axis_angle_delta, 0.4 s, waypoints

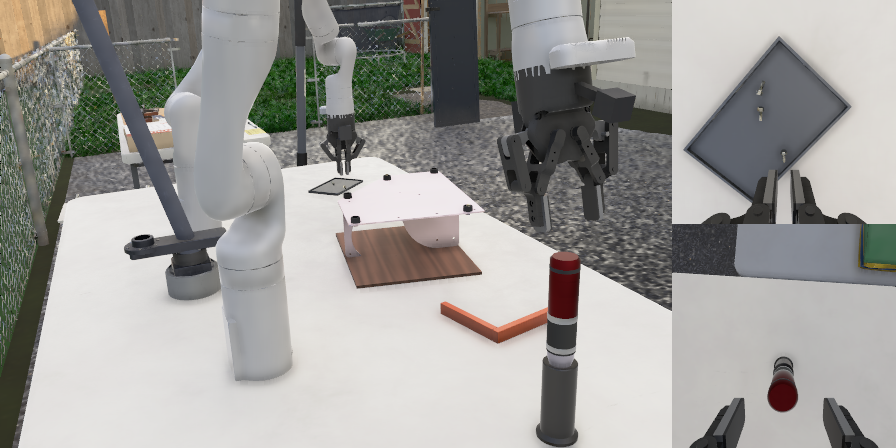R 351 -638 285, 2 -22 -97, -100 -6 0, 60. L 481 513 68, 0 0 -100, 99 -11 0, 10. Camera -79 -1207 510, 28 91 -32, 95 -31 -6

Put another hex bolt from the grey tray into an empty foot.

right position: 0.0 0.0 0.0
left position: 0.1 1.6 -4.0; rotation: 0.26 -0.65 -0.71 0.1
